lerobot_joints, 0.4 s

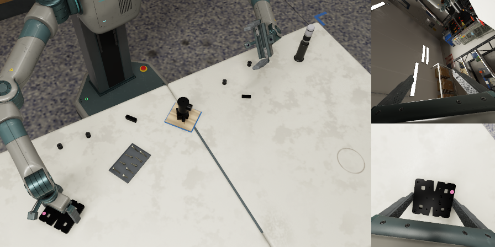R joints 88 52 -98 50 -85 82 -120, 696 -603 776, 0 0 -100, -88 -47 0, 124. L joints 64 56 -65 91 29 42 -66, 713 224 1130, 35 -79 50, 68 -16 -72, 128. Torso joints 579. Base. Camera 1322 -527 2128, -42 32 -85, 59 81 1
{"right_j1.pos": 88.3, "right_j2.pos": 52.0, "right_j3.pos": -98.0, "right_j4.pos": 50.0, "right_j5.pos": -84.7, "right_j6.pos": 81.9, "right_j7.pos": -120.2, "right_grip.pos": 97, "left_j1.pos": 64.4, "left_j2.pos": 55.8, "left_j3.pos": -65.1, "left_j4.pos": 90.6, "left_j5.pos": 28.6, "left_j6.pos": 42.4, "left_j7.pos": -66.1, "left_grip.pos": 100, "t1.pos": 579.4, "forward.pos": 0.0, "left.pos": 0.0, "turn_left.pos": 0.0}

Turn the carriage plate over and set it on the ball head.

{"right_j1.pos": 88.4, "right_j2.pos": 52.0, "right_j3.pos": -98.0, "right_j4.pos": 50.0, "right_j5.pos": -84.7, "right_j6.pos": 82.1, "right_j7.pos": -120.2, "right_grip.pos": 86, "left_j1.pos": 75.3, "left_j2.pos": 46.9, "left_j3.pos": -80.6, "left_j4.pos": 83.8, "left_j5.pos": 20.6, "left_j6.pos": 55.1, "left_j7.pos": -81.5, "left_grip.pos": 100, "t1.pos": 577.5, "forward.pos": 0.0, "left.pos": 0.0, "turn_left.pos": 0.0}
